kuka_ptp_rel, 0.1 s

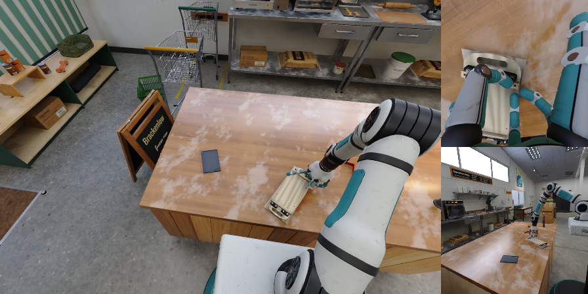R joints 23 50 103 10 26 136, 551 -185 30, 6 6 -100, -98 -21 -7, 19, tips 0 -18 133, 112 -36 130, 10 14 132, -10 14 132, -112 -36 130. Torso joints 720. Base. Camera 18 197 900, 61 9 -78, 15 -99 0

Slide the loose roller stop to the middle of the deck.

PTP_REL {A1 -0.01, A2 -0.42, A3 0.29, A4 0.18, A5 0.08, A6 -11.42}
GRIP(21.4)
SET_index({index_x 0.9, index_y -0.5, index_z -1.0})
